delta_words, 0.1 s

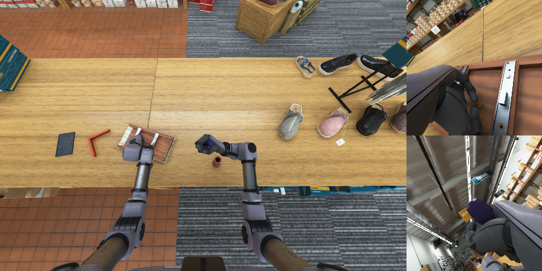R -35 571 154, -82 -19 -53, -39 -49 78, 0, tips 35 64 103, 21 39 66, 5 38 66, -11 34 62, -26 31 59. L -364 866 274, 0 100 0, 44 0 -90, 0, tips 15 -35 108, 22 -57 110, 5 -43 74, -11 -40 66, -27 -38 60. Base. Head 0 69. Camera 1645, 0 93 36, 100 0 0

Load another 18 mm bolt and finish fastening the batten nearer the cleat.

R up 1 tipaway 0t500502499i500506493m501509491r500508492l499509487 L right 1 down 5 close 1t500500500i500500500m500500500r500500500l500500500
